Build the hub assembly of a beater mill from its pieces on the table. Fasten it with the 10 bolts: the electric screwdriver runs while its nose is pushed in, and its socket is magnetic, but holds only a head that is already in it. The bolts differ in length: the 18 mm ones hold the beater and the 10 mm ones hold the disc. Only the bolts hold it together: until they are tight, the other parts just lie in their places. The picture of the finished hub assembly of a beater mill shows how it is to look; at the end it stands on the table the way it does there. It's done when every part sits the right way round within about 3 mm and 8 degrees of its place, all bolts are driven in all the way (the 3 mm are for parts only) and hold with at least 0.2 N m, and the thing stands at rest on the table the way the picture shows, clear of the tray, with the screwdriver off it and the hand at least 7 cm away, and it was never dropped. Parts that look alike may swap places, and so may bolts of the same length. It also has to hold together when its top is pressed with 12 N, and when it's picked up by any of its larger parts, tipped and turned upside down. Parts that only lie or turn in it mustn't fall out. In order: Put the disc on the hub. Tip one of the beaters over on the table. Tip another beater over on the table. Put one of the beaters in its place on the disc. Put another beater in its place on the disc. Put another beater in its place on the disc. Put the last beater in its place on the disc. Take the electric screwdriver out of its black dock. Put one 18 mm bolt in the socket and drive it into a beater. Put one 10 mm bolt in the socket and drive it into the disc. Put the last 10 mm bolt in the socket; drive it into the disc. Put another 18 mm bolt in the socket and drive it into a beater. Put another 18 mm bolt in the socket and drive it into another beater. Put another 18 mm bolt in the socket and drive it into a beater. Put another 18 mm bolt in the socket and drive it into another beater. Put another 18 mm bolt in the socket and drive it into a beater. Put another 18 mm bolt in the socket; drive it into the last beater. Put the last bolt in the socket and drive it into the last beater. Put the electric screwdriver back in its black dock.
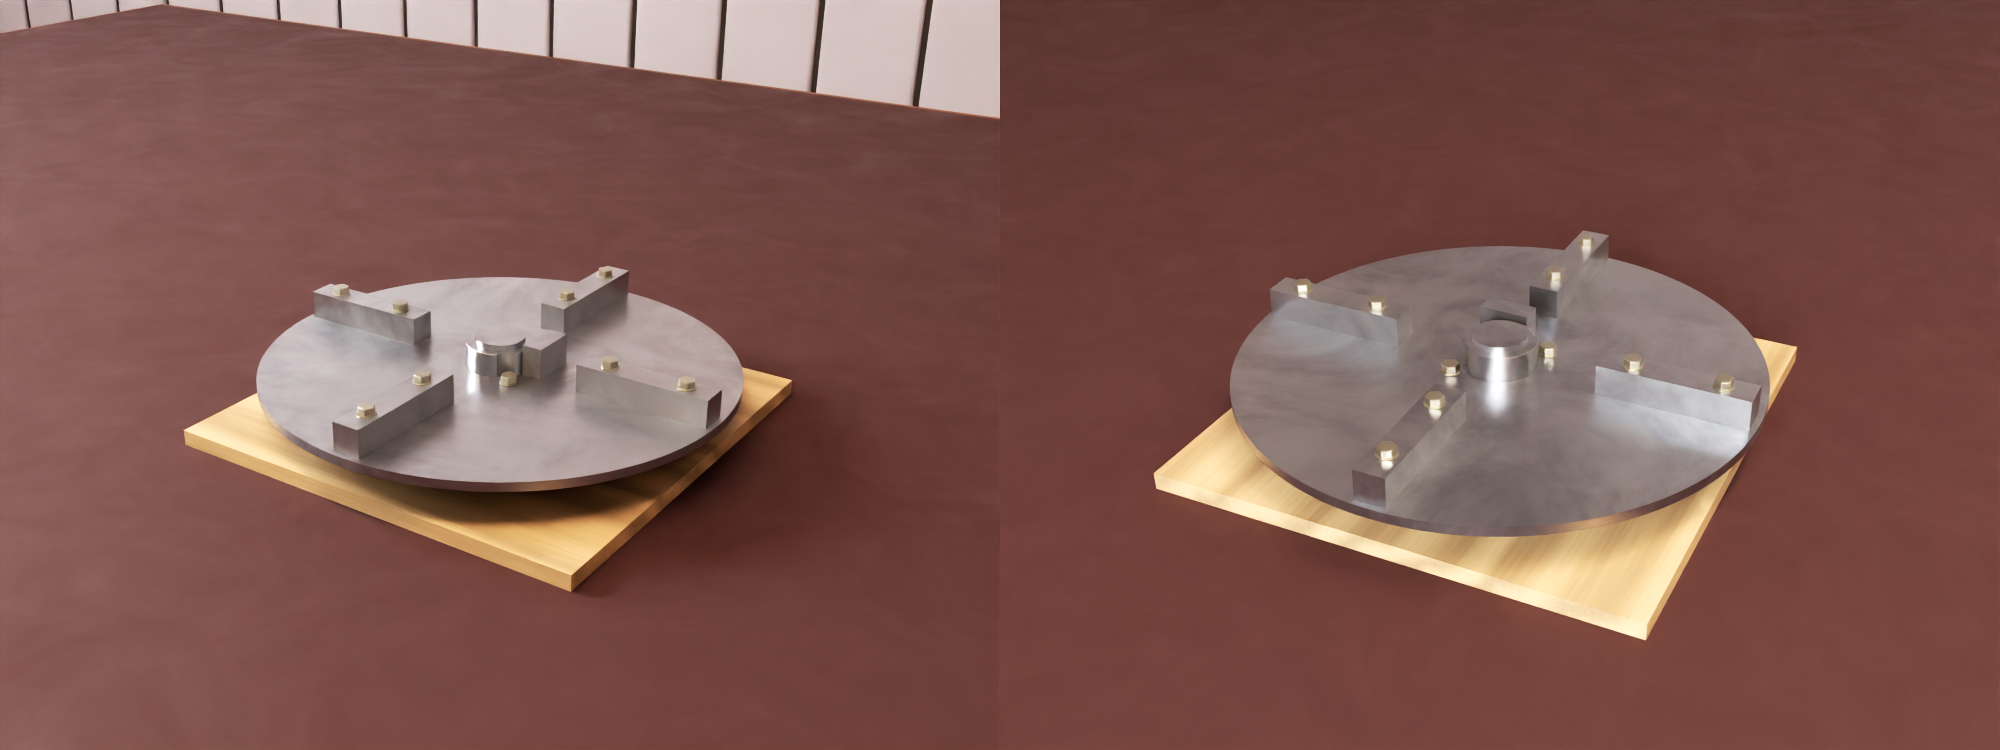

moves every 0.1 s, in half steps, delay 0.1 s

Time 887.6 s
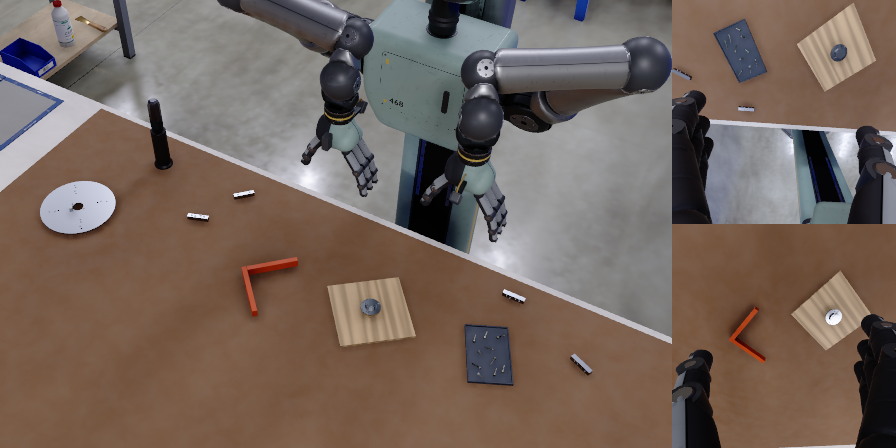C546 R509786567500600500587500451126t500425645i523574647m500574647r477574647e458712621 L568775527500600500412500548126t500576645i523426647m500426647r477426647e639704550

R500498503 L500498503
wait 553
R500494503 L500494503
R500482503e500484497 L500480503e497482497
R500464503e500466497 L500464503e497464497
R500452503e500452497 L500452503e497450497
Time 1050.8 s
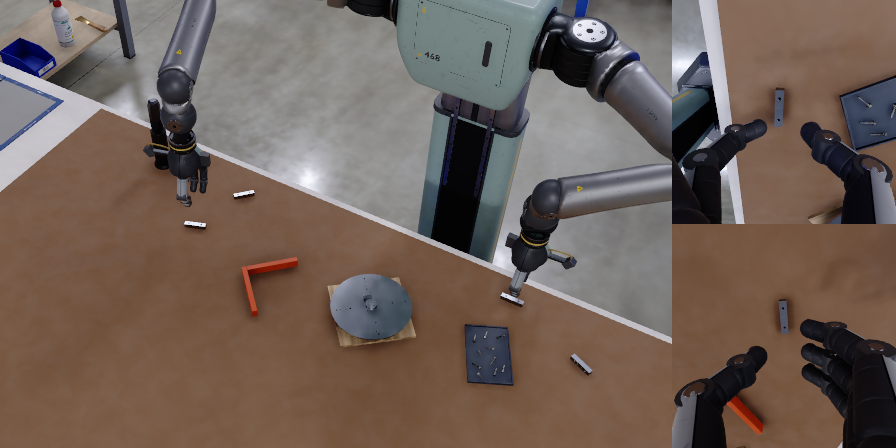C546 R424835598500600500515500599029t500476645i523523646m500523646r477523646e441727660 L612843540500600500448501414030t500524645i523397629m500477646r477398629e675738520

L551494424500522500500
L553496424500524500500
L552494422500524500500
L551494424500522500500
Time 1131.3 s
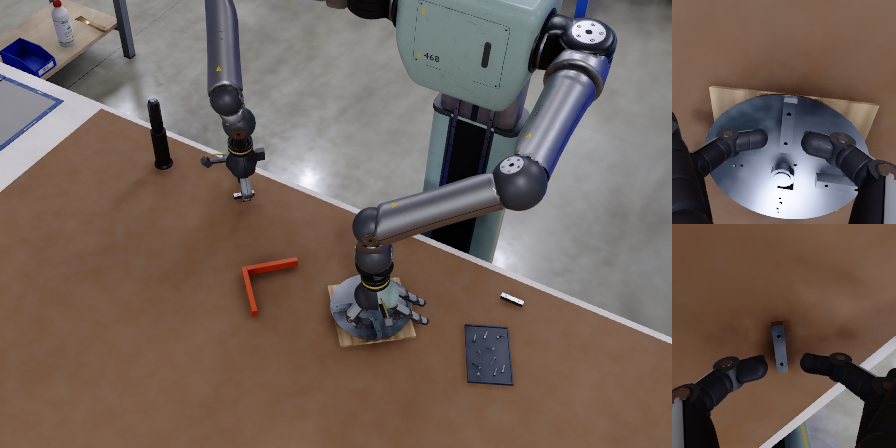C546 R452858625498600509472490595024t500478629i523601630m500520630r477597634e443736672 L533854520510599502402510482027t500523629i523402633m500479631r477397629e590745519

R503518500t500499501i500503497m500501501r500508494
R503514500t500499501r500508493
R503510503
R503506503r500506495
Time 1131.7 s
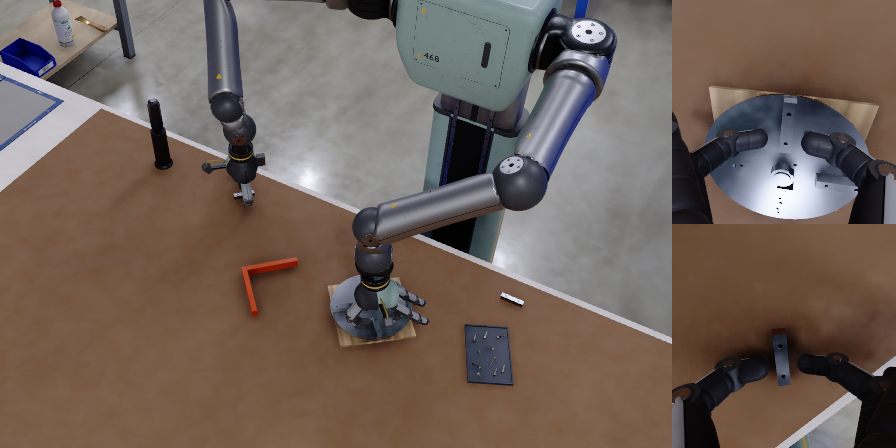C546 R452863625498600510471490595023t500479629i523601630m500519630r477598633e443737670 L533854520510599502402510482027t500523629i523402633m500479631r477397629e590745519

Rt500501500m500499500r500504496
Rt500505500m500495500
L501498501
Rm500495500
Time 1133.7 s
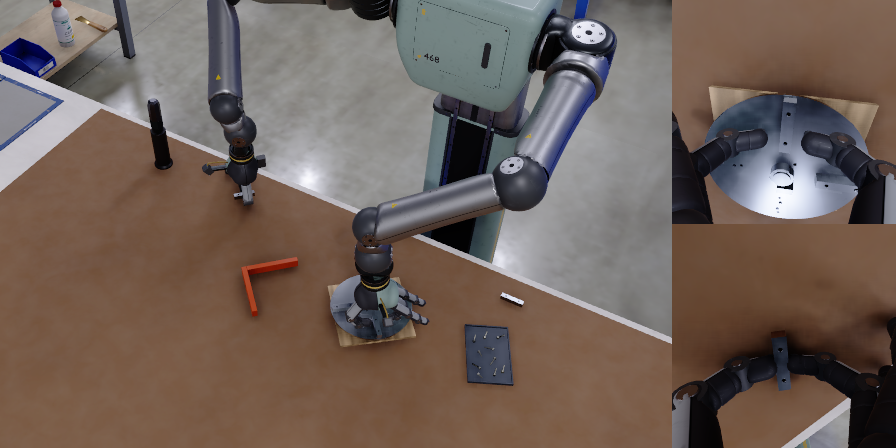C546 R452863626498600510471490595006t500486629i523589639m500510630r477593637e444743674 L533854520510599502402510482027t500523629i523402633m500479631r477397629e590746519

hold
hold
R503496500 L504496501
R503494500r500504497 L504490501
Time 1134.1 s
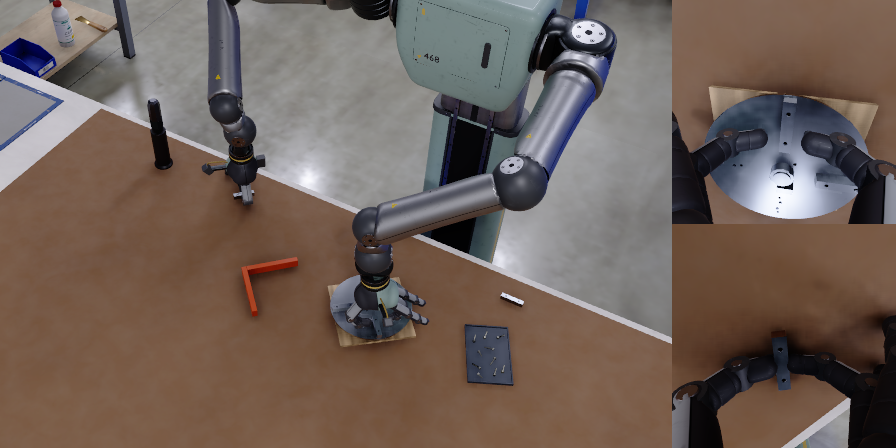C546 R452863626498600509471490595006t500485629i523587641m500510631r477589640e445743674 L533854520510599502402510482027t500523629i523402633m500479631r477397629e590746519

R501486501 L503478500
R501474501 L503466500e498472496
R501462501 L511458497
R501452501 L525456491
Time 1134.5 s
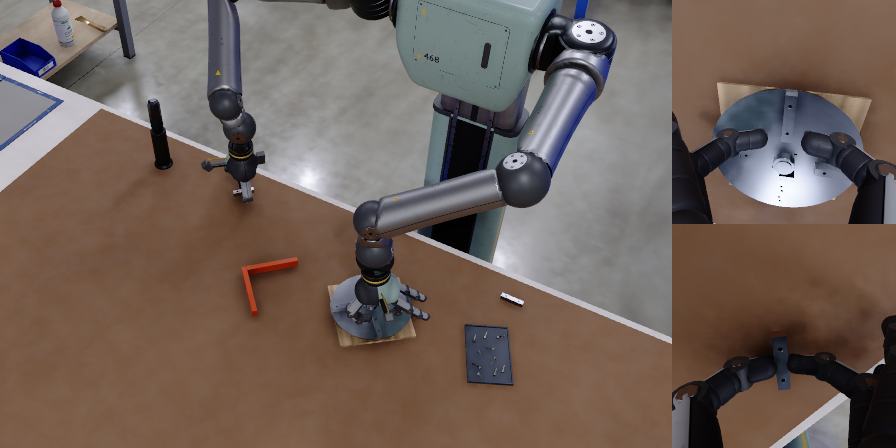C546 R452860626498600509471490595006t500485629i523587641m500510631r477589640e445742676 L533848520510599501402510482027t500523629i523402633m500479631r477397629e590742518

R503446503 L542462485500500503500e542470476
R504442501 L563470477
R511446491500506500500 L579478470500500503500
R524458481501514501500 L583484466500500503500
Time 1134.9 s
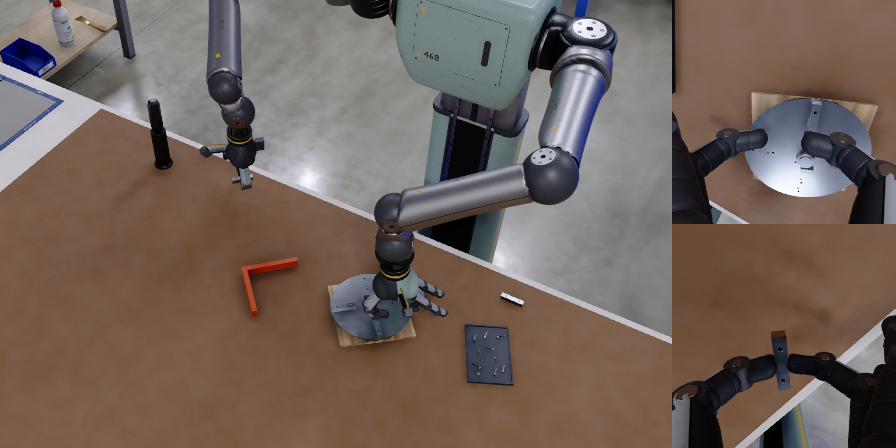C546 R452848626497600509471490595006t500485629i523587641m500510631r477590640e445737680 L543841516509600501402509482027t500523629i523402633m500479631r477397629e600735513

R540466464501522501500 L587482461500500503500
R557480449500532500500 L587484464500500503500
R565490438500538500500 L585484466500500503500
R569494433500542500500 L585482466499500504500
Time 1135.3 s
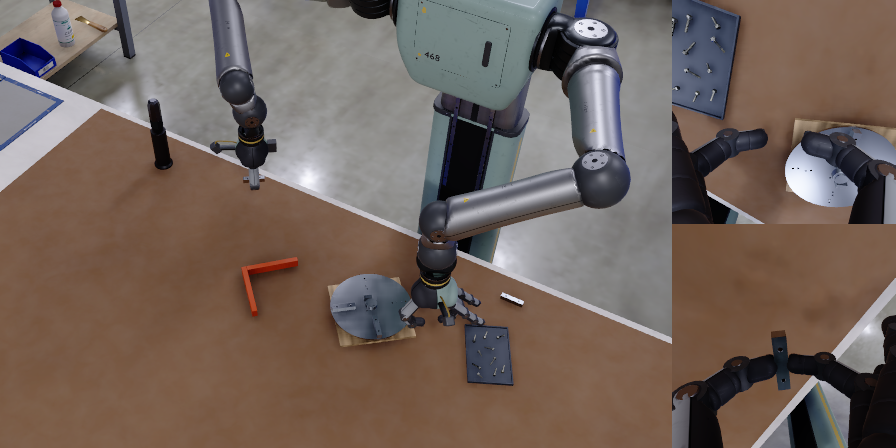C546 R463843615499600510494490599006t500485629i523587641m500510631r477590640e443740670 L564837507506600501402506482027t500523629i523402633m500479631r477397629e625731507

R569496431500544500500 L587482467
R568496432500544500500e491508403 L590482467500500503500e586480502
R569496431500546500500e492490393 L588482465500500503500
R565496432500544500500e498480393 L584484467500500503500
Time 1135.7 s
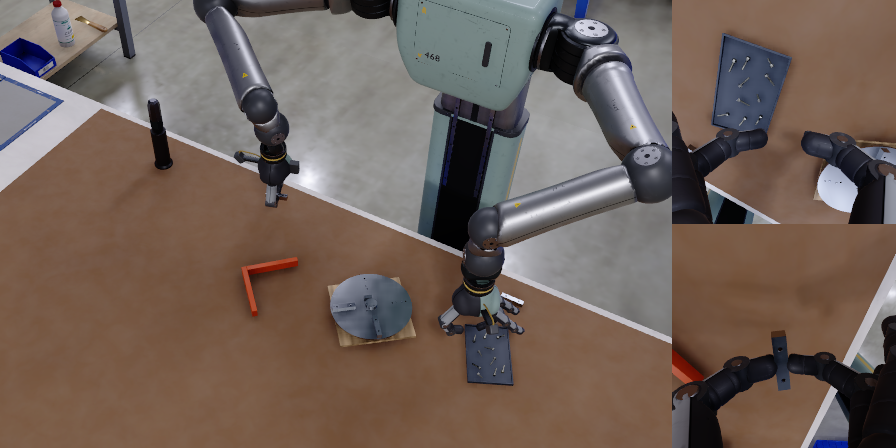C546 R478842600502600509527491596006t500485629i523587641m500510631r477590640e441742650 L582834500503600500402503482027t500523629i523402633m500479631r477397629e645727508

R565496432500544500500e506486395 L580484468500500503500
R566492431500544500500m500495497e515488398 L573484473500500503500
R569494433500544500500e520490403 L558488480500500503500e554500516
R568498435500544500500 L536492485
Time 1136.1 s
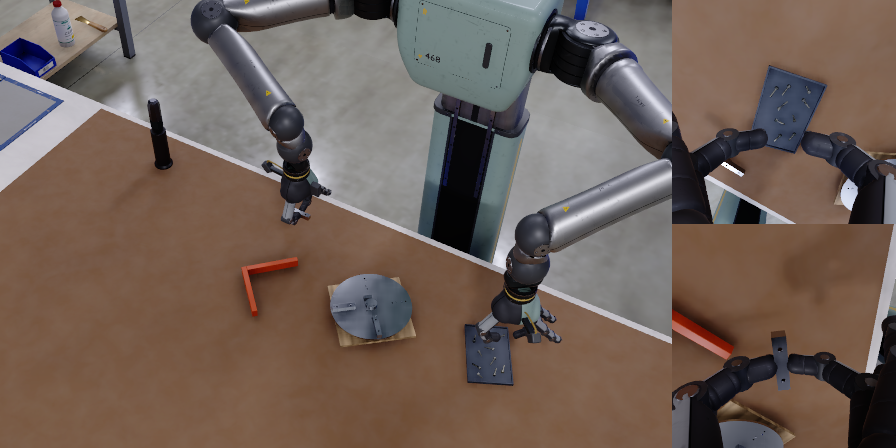C546 R493841585505600508556490582006t500485629i523587641m500509631r477590640e445739628 L598831494500600500402500483027t500523629i523402633m500479631r477397629e661726512

R568498435499544499500 L521496492
R566496436499544499500
R564496439500544500500e534512430
R565498441500544500500
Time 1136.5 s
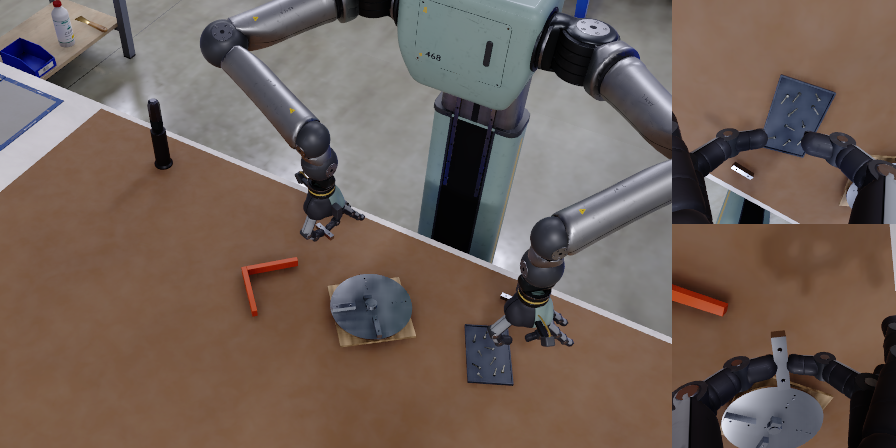C546 R508841571508600506580490559006t500485629i523587641m500509630r477590640e452742611 L600830493500600500402501482027t500523629i523402633m500479631r477397629e663726513

R567498439499544499500e541502428
R568498432499546499500e548492424
R559500435500542500500
R551506444499536501500
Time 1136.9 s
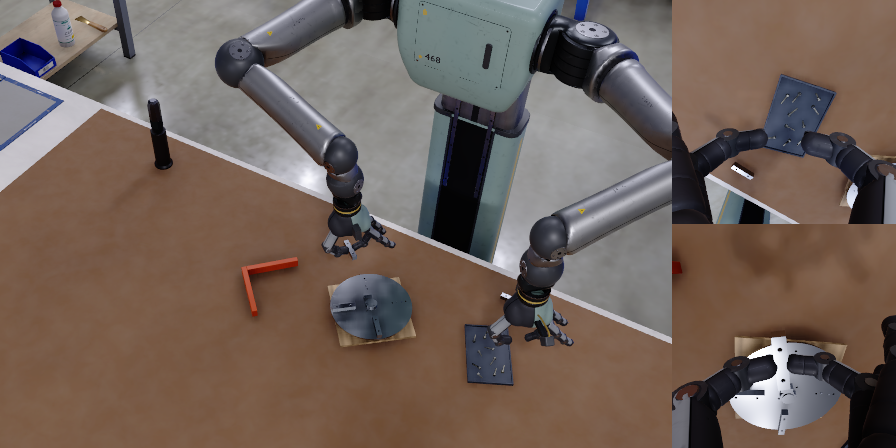C546 R522841556509600504595490530006t500485629i523587641m500509630r477590640e462742596 L600830493500600500402500482027t500523629i523402633m500479631r477397629e663727513

R539522465499528499500
R525534480499518499500
R511542491497508500500
R504542498
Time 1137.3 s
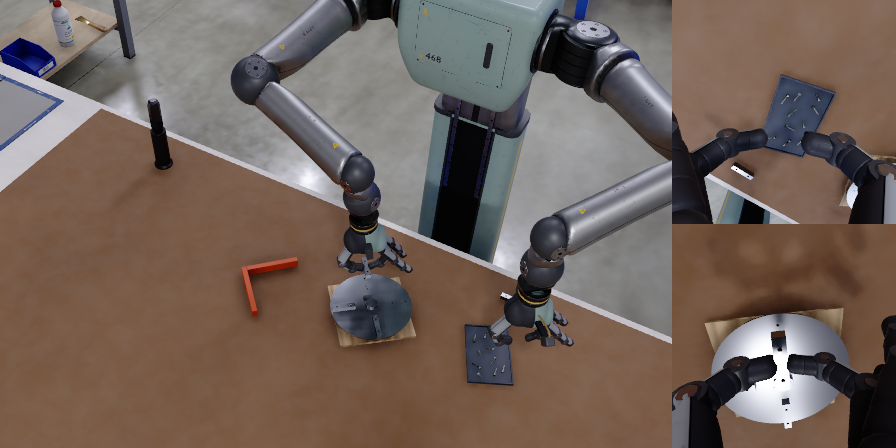C546 R528848551510600502598490516006t500485629i523587641m500509630r477590640e468748592 L600830493500600500402501482027t500523629i523402633m500479631r477397629e663727513

R501534501500500500500
R501524501500500500500
R501514501
hold
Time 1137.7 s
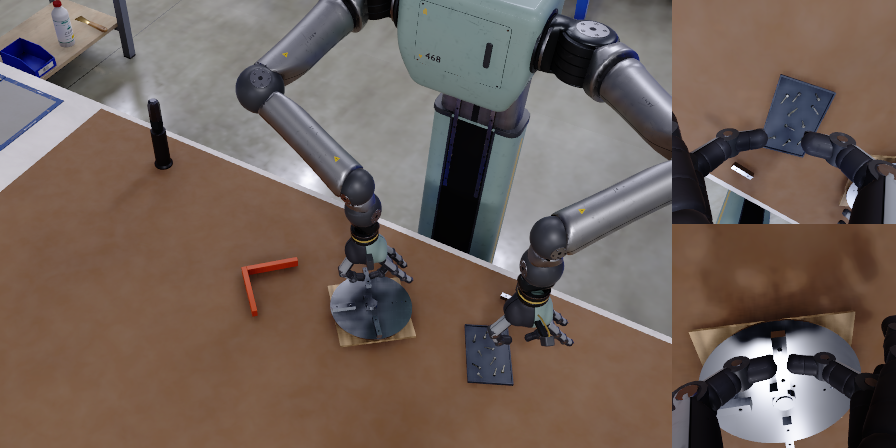C546 R528854550509600502598490516006t500485629i523587641m500509630r477590640e470752591 L600831493500600500402501482027t500523629i523402633m500479631r477397629e663727513

hold
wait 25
Rm500496498
R497502503
R497504503
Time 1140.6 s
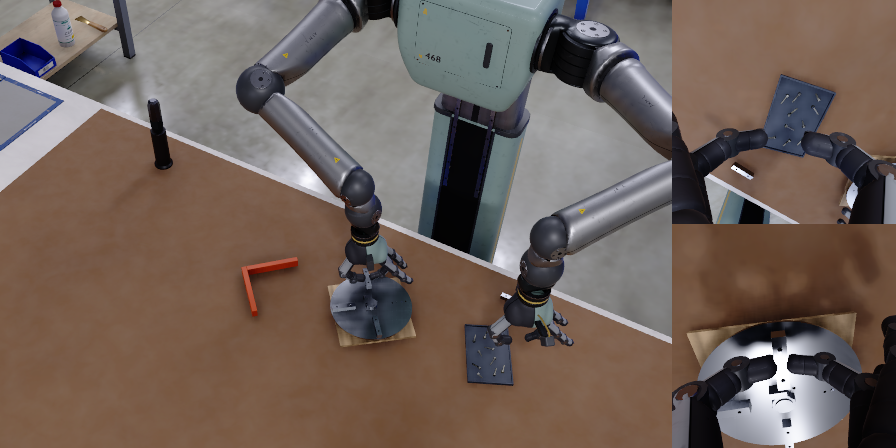C546 R528854550509600502598490516006t500485629i523587641m500509630r477590640e470752591 L600831493500600500402501482027t500523629i523402633m500479631r477397629e663727513

R497508503
R497508500
R499508501
R499506501
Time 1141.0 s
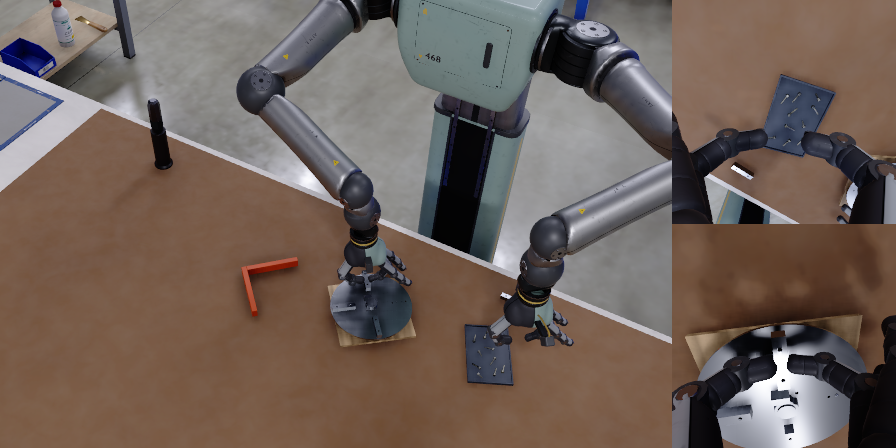C546 R528856550510600502598490516006t500485629i523587641m500509630r477590640e470753592 L600831493500600500402501482027t500523629i523402633m500479631r477397629e663727513

R499504501
R500504503
hold
R500502503
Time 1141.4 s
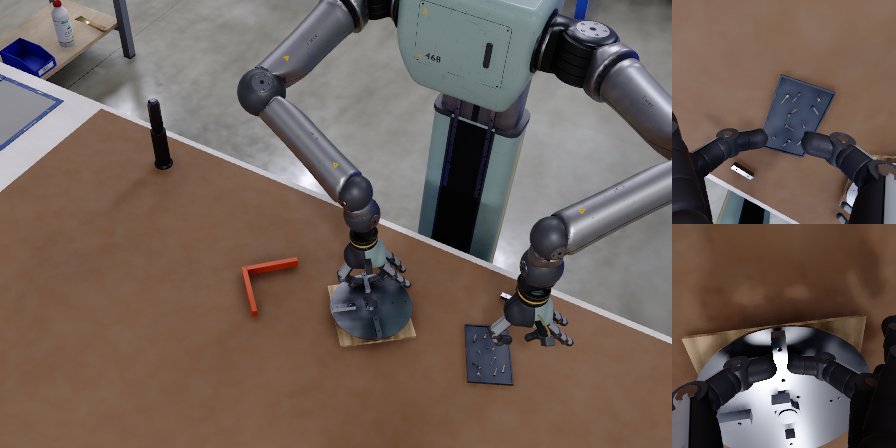C546 R528858550509600502598490516006t500485629i523587641m500509630r477590640e470754592 L600830493500600500402501482027t500523629i523402633m500479631r477397629e663727513

hold
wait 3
Re500532514
hold
hold
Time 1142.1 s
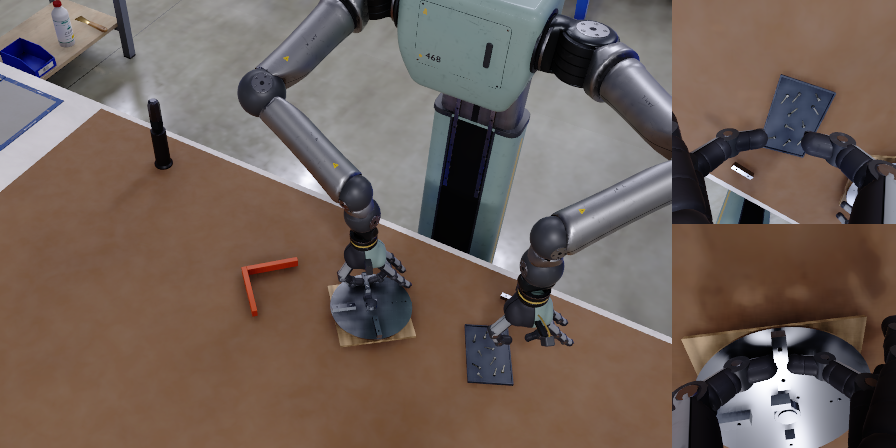C546 R528858550510600502598490516006t500486628i523587641m500509630r477590640e470758594 L600831493500600500402501482027t500523629i523402633m500479631r477397629e663727513

hold
hold
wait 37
Rm500497499
Rt500501500m500499500r500501499
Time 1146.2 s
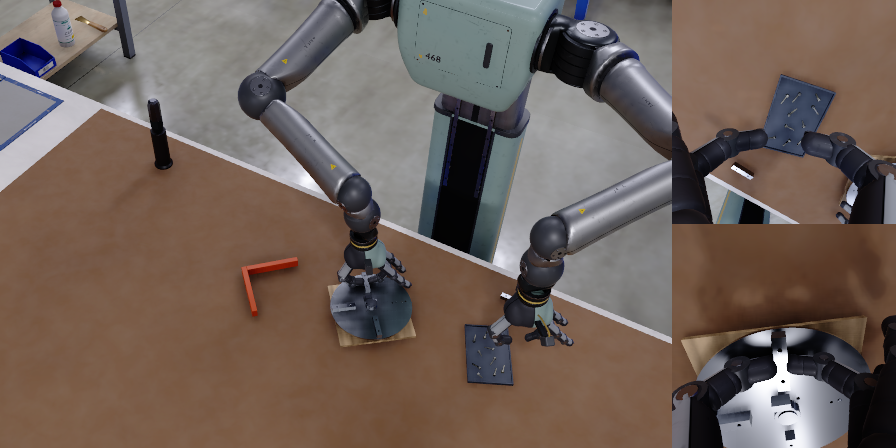C546 R528858550509600502598490516005t500486628i523587641m500509630r477590640e470758593 L600830493500600500402501482027t500523629i523402633m500479631r477397629e663727513

Rt500499500m500501500r500501500
hold
Rt500498500m500501500r500502499
Rt500498500m500501500
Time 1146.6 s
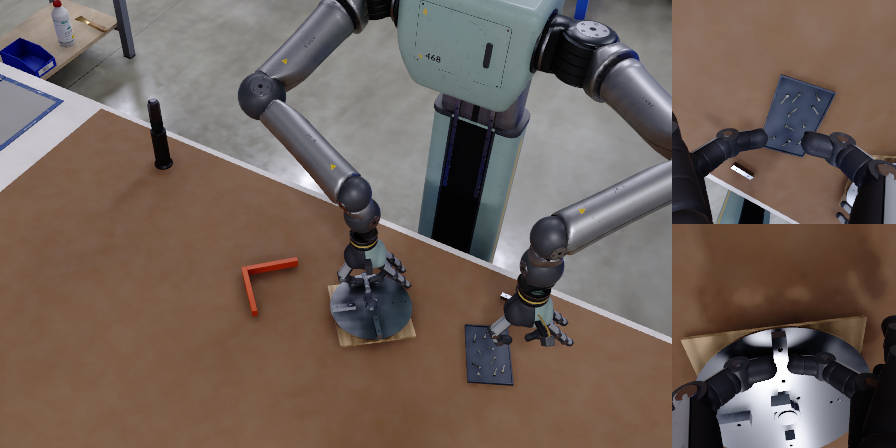C546 R528858550509600502598490516007t500485628i523587641m500510630r477590639e470758593 L600831493500600500402501482027t500523629i523402633m500479631r477397629e663727513

Rt500496500i500501499m500504500
Rt500492501i500506496m500509500r500505497
Rt500488502i500510493m500510500r500508494
Rt500488502i500512492
Rt500489502i500510493
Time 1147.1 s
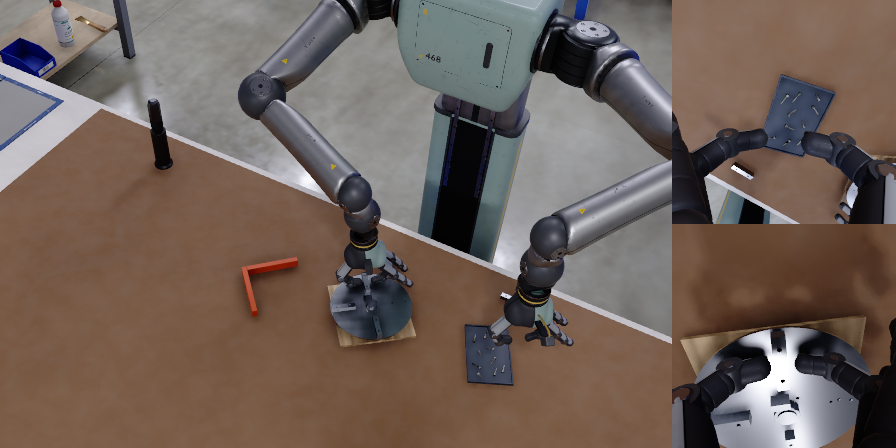C546 R528858550509600502598490516024t500477628i523595635m500519630r477596635e470758593 L600830493500600500402501482027t500523629i523402633m500479631r477397629e663727513

Rt500491502i500507495m500502500r500504496
Rr500504496 Lt500501500m500498500
R497500503i500502498 L503500511500496500500
R497496503t500497502r500505495 L508502521499490499500
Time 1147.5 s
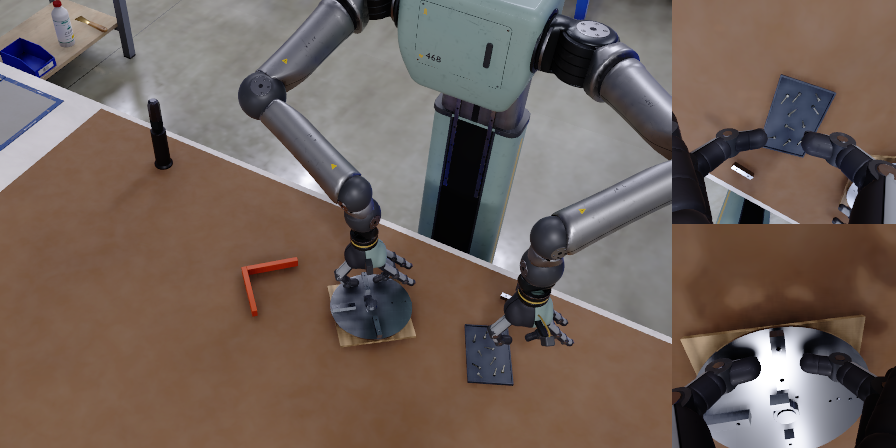C546 R528857550509600502598491516031t500472628i523601630m500521630r477597634e470758593 L600831493500600500402501482028t500524629i523402633m500478631r477397629e663727513

R497492503t500499502 L511506538500482497500
R499488501t500501501 L513508556500472497500
R499486501t500505500 L516510573500466497500
R500486503t500506499 L520510586501460496500e514508505
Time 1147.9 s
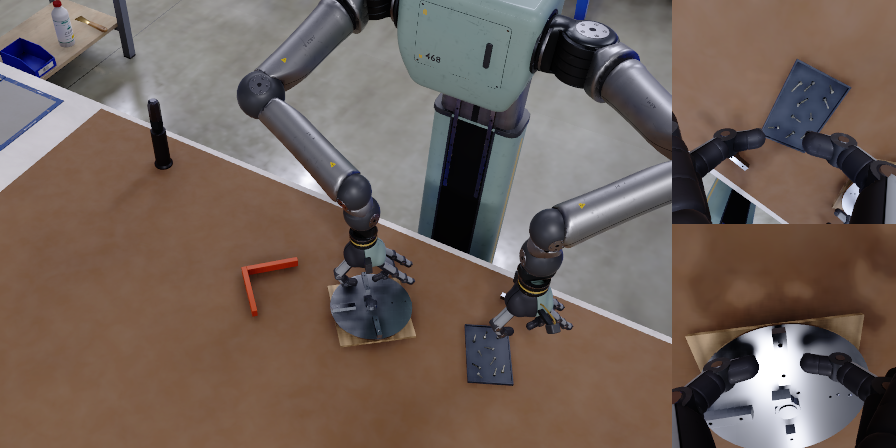C546 R528855550509600502598490516031t500471630i523603629m500521630r477597634e469757593 L603833504502600500407502463029t500524629i523402633m500477631r477397629e667729515

R502488504t500506499 L522514590504458496500
R501492501 L518516589504456496500
R499496501 L516516585503456497500
L519514582503458497500
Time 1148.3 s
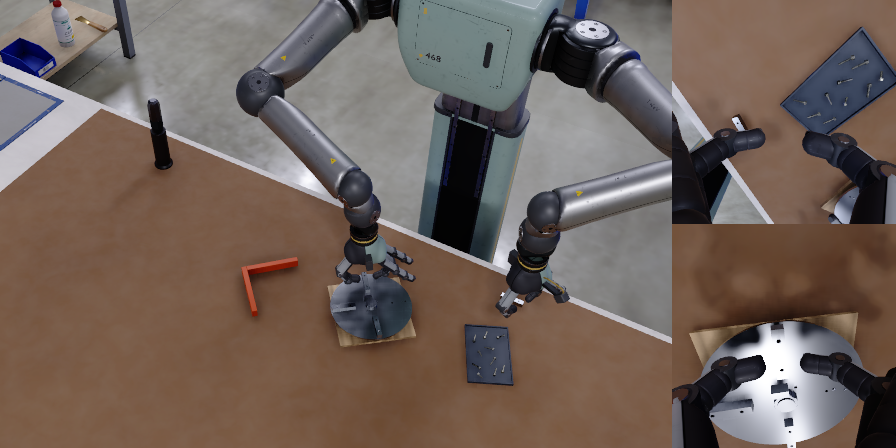C546 R528854550509600502598490516026t500476629i523603629m500521630r477597634e469756593 L607836521504600504421506439029t500524629i523402633m500477631r477397629e669731516

R500498503 L519518582504460496500e500514500
L516522582504462496500
L513528570503466497500
L508534552501474499500
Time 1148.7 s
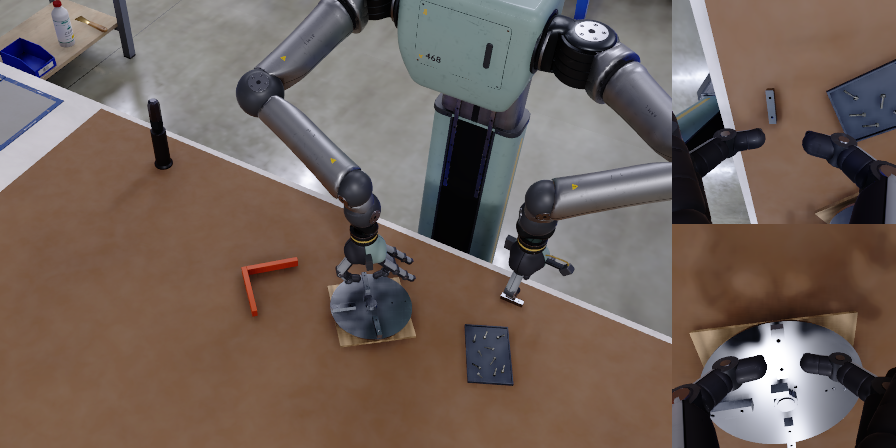C546 R528854550509600502598490516026t500477629i523603629m500521630r477597634e469756593 L610840538505600507443509418030t500524629i523402633m500477631r477397629e670735517

L505544532501484499500
L500548517
L500546508
L500538503
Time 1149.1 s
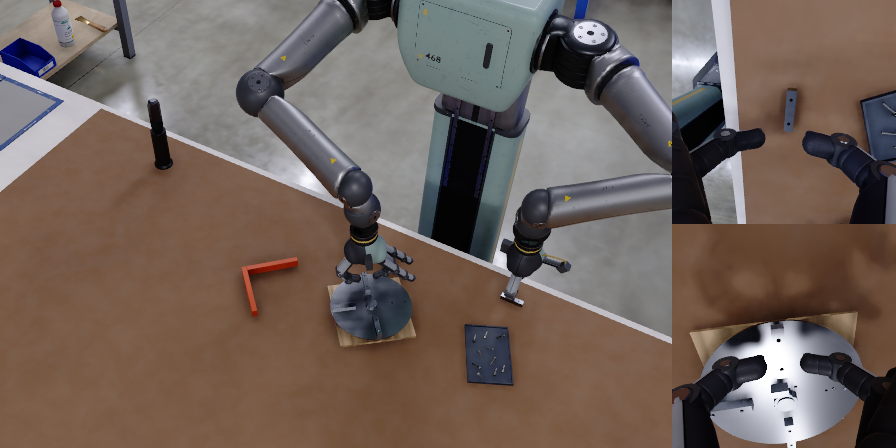C546 R528854550509600502598490516026t500477629i523603629m500521630r477597634e469756593 L611851544505599508451510413030t500524629i523402633m500477631r477397629e667743516

L499526501
L499516501
L500508503
L500502503500498500500
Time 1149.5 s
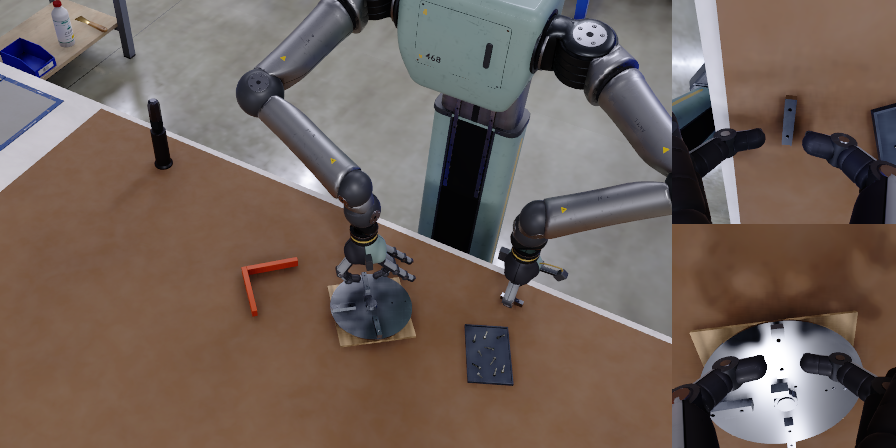C546 R528854550509600502598490516026t500477629i523603629m500521630r477597634e469756593 L611856544505600508451510413030t500524629i523402633m500477631r477397629e666745516

hold
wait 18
L499500501t500499499m500501499
L499504501t500497499i500497497m500504498r500501501
L497510503i500499500m500505498r500504504
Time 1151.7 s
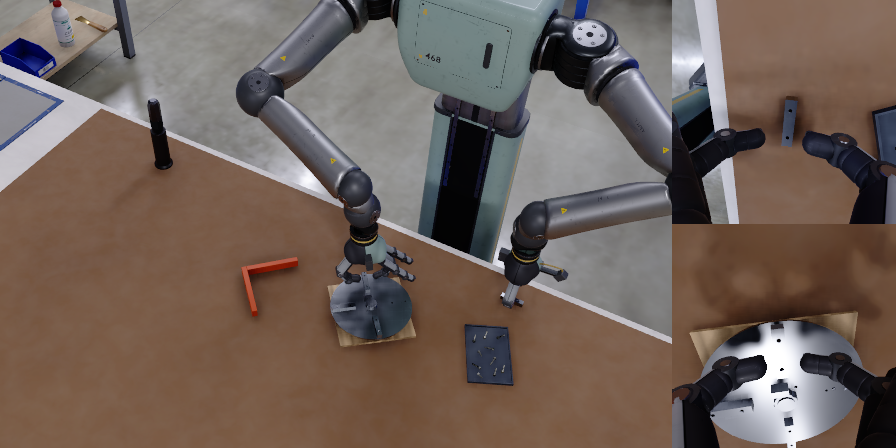C546 R528854550509600502598490516026t500477629i523603629m500521630r477597634e469756593 L611856544505599509452510413029t500524629i523402633m500477631r477397629e666745516

L497518503t500497499i500501501r500506505
L499522501i500502502r500506505
L500520500t500498500i500503502m500502500r500505504
L500516503t500500501i500495495m500498502r500495496
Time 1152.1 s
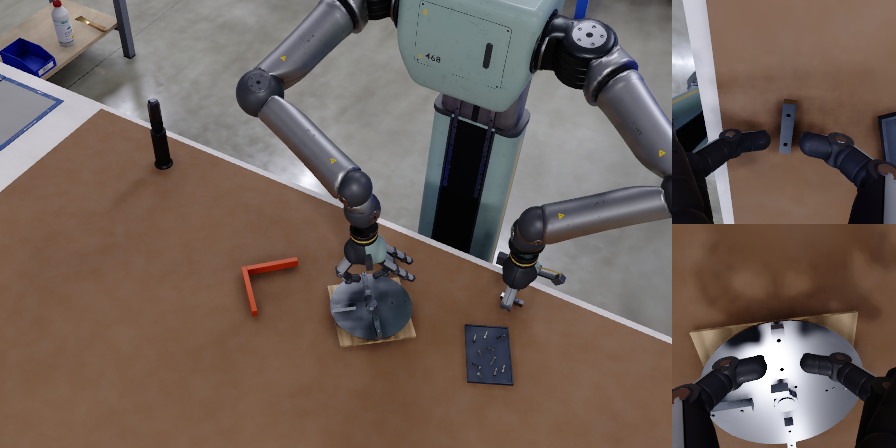C546 R528854550509600502598490516026t500477629i523603629m500521630r477597634e469756593 L611860544505599509452510413022t500521628i523403634m500482629r477403634e665748516

L500512503
L500506503i500493494m500498501
L499502501
Lt500497500m500503500
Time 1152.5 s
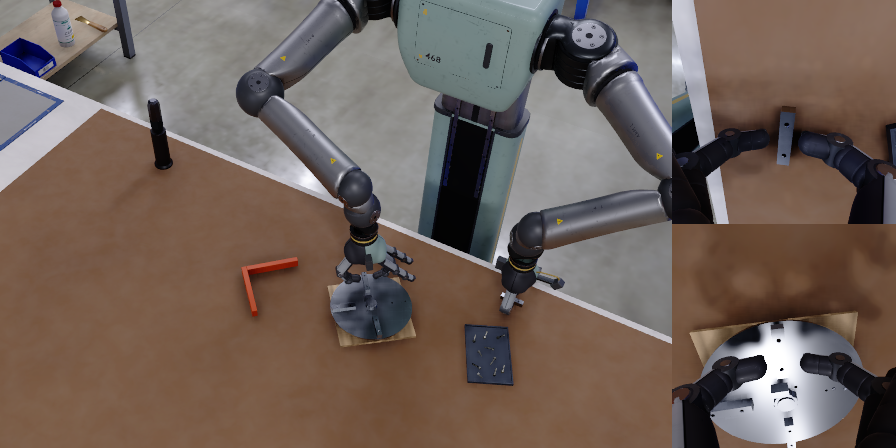C546 R528854550509600502598490516026t500477629i523603629m500521630r477597634e469756593 L611863544505599509452510413023t500521629i523398630m500480631r477399630e664749516

Lt500495500m500505500
Lt500495500m500505500
Lt500496500m500505500
Lt500497500m500505500
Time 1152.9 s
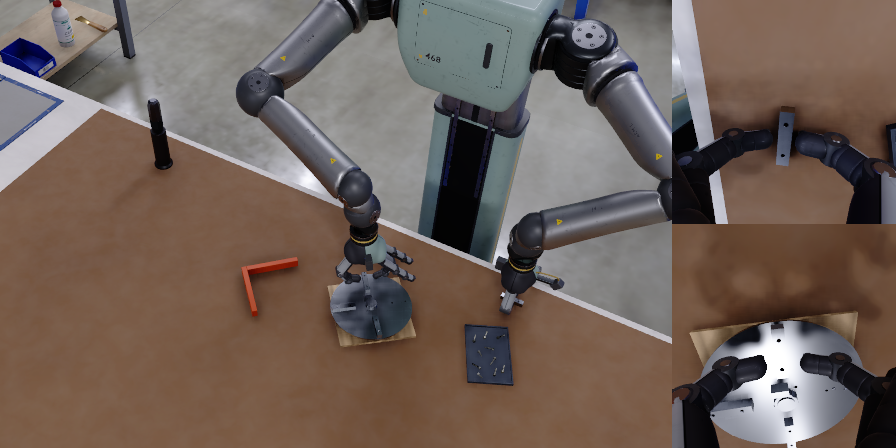C546 R528854550509600502598490516026t500477629i523603629m500521630r477597634e469756593 L611863544505599509452510413015t500517629i523397629m500485631r477398630e664749516

Lt500497500m500505500
Lt500497500m500505500
Lt500496500m500505500
Lt500500499m500502499
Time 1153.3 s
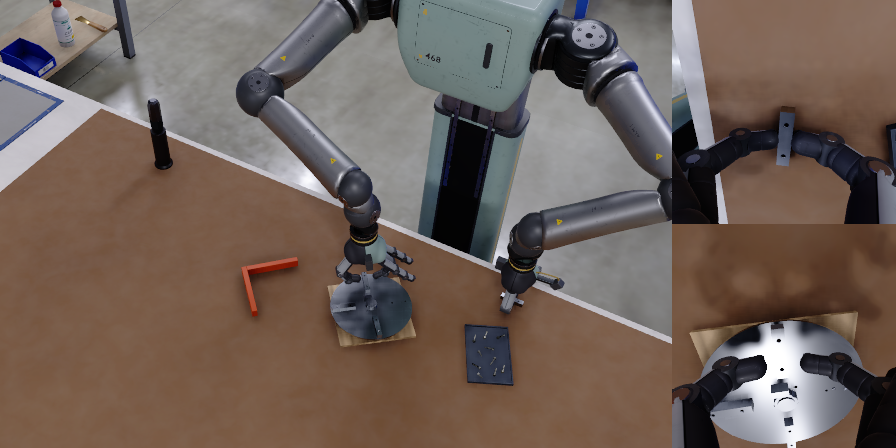C546 R528854550509600502598490516026t500477629i523603629m500521630r477597634e469756593 L611863544505599509452510413009t500515629i523397629m500489631r477398630e664749516

Lt500499498i500504504m500504497r500501501
L500500503i500506505r500504503
Lt500497498i500506505m500506497r500506505
Li500506505m500505498
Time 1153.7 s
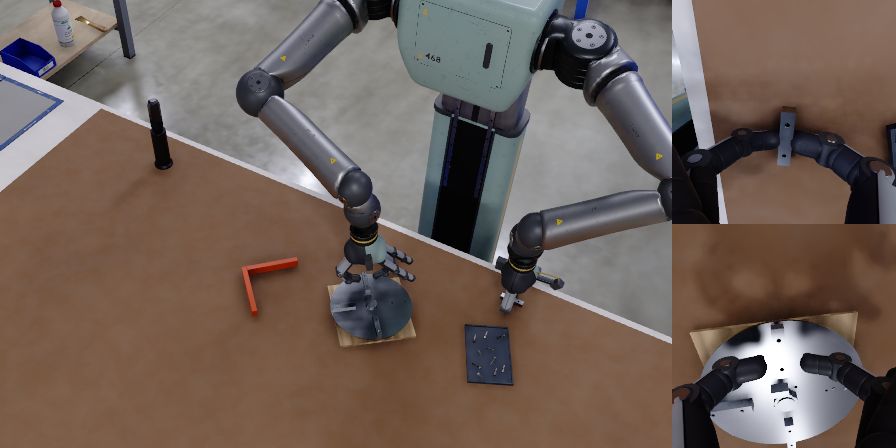C546 R528854550509600502598490516026t500477629i523603629m500521630r477597634e469756593 L611863544505599509452510413007t500515629i523401632m500490630r477401632e664749516

Li500506505r500506505e540552536
Li500506505
Li500502502r500503502
hold
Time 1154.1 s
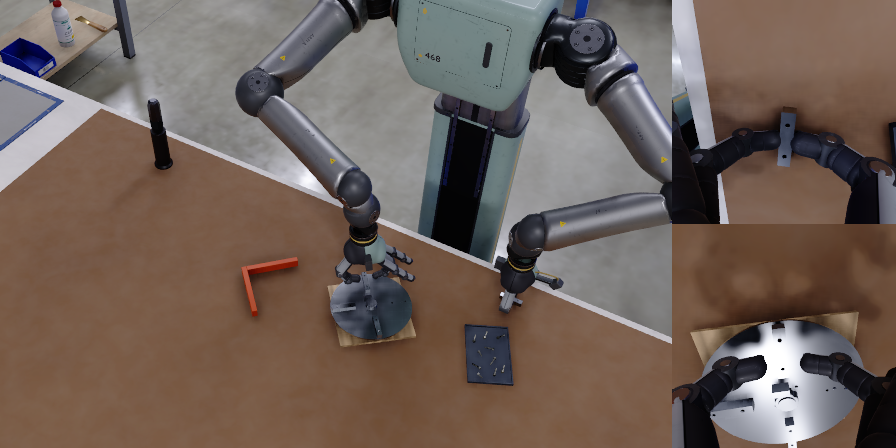C546 R528854550509600502598490516026t500477629i523603629m500521630r477597634e469756593 L611863544505599509452510413007t500515629i523407638m500490631r477407637e670756521

Lr500499499
hold
Lr500496497
R501494501 L500496503
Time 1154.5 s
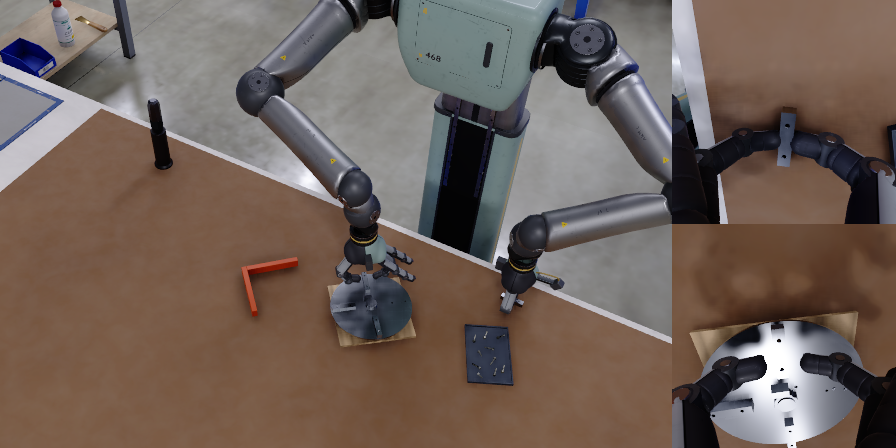C546 R528854550509600502598490516026t500477629i523603629m500521630r477597634e469756593 L611863544505599509452510413007t500515629i523408638m500490631r477410639e670755521

R500488500 L499492501
R499476501 L499484501
R497464503e493476496 L501474501
R487460507e486458497 L501462501
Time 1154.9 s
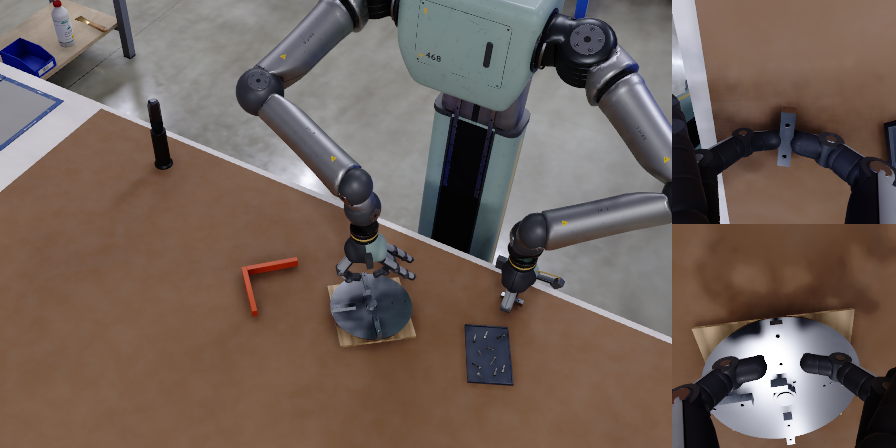C546 R528851550510600502598490516026t500477629i523603629m500521630r477597634e469754593 L611862544505599509452510413007t500515629i523408638m500490631r477410639e670755521

R472460515 L500452503t500497499
R451464522500500503500 L499444504
R431472531500500503500e457470542 L497442506
R419476533500500503500 L484446502500496500500e488474486
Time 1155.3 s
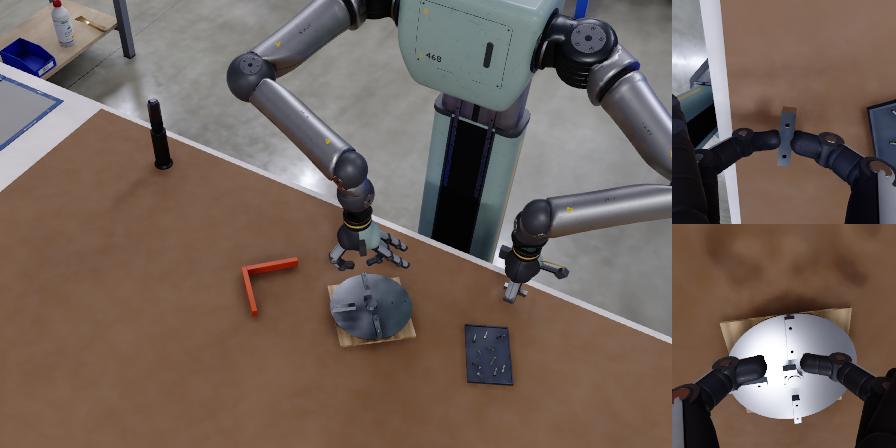C546 R520843553508600501598492516026t500477629i523603629m500521630r477597634e461745599 L611850544505600509452510413007t500514629i523408638m500490631r477410639e672749521

R413480533500500503500 L469456501500490500500e467474477
R410484533500500503500 L446470498500484500500e437474465
R413486533500500503500 L425484497501480499500e411476460
R413486536499500504500 L408492495501474499500e396478461
